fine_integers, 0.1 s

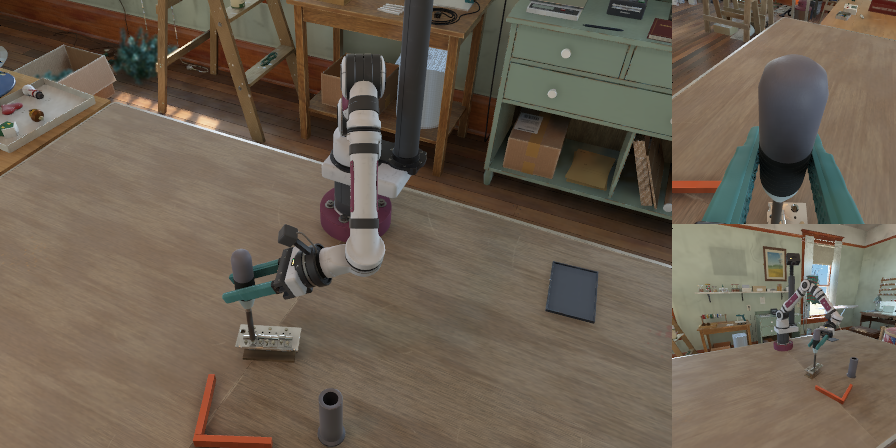R 454 -15 958, 31 -85 -43, -94 -34 -1, 34. Camera 989 457 1718, -66 -34 -67, -45 89 -1
45437,-1538,95788,18281,-12924,11677,3413

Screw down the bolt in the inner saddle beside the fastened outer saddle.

45437,-1538,95688,18282,-12925,11678,28
